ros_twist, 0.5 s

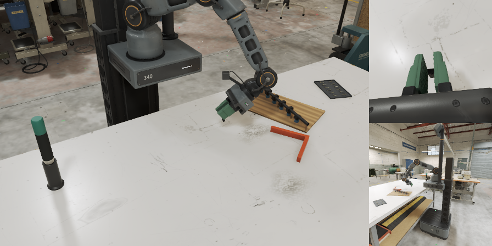R 463 99 73, -25 -73 -64, -95 31 3, 13. Base. Camera 1289 -524 732, -72 41 -57, 50 87 -1

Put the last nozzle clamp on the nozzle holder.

twist: {linear: {x: 0.095, y: 0.204, z: 0.006}, angular: {x: 1.13, y: -0.29, z: 0.10}}
gripper: {position: 0.000}
cmd_vel: {linear: {x: 0.000, y: 0.000}, angular: {z: 0.000}}
